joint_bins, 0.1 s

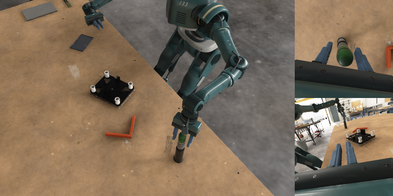R joints 26 62 -35 73 -21 85 -102, 441 -311 161, 9 100 0, 100 -9 0, 13. L joints 89 69 -83 61 -97 80 17, 522 597 184, 24 11 -96, 43 -90 0, 58. Torso joints 348. Base. Camera 984 1031 1256, -34 -52 -78, -83 55 0

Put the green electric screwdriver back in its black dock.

128 128 128 128 128 128 128 29 135 126 131 126 126 137 127 133 128 128 128 128
